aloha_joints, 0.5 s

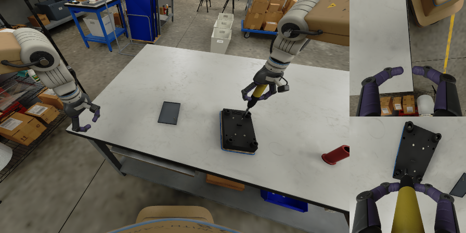R joints 113 20 -131 59 -68 35 34, 519 -313 168, 2 4 -100, -9 100 4, 22, tips 0 -21 130, 0 18 131. L joints 106 37 -116 86 -73 12 118, 442 331 106, 0 0 -100, -94 34 0, 16, tips 0 17 130, 0 -16 131. Torso joints 462. Base. Head 0 50. Camera 103 0 566, 64 0 -77, 0 -100 0
[1.844, 0.647, -2.025, 1.501, -1.272, 0.212, 2.067, 0.13, 0.000, 0.017, 0.130, 0.000, -0.016, 0.131, 1.977, 0.345, -2.294, 1.021, -1.186, 0.618, 0.592, 0.18, 0.000, -0.021, 0.130, 0.000, 0.018, 0.131, 0.462, 0.000, 0.000, 0.000, 0.001, 0.873]

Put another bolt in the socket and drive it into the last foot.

[1.844, 0.648, -2.025, 1.501, -1.272, 0.212, 2.067, 0.13, 0.000, 0.017, 0.130, 0.000, -0.017, 0.131, 1.964, 0.342, -2.296, 1.009, -1.178, 0.616, 0.589, 0.06, 0.000, -0.002, 0.118, 0.000, -0.011, 0.110, 0.462, 0.000, 0.000, 0.000, 0.001, 0.873]
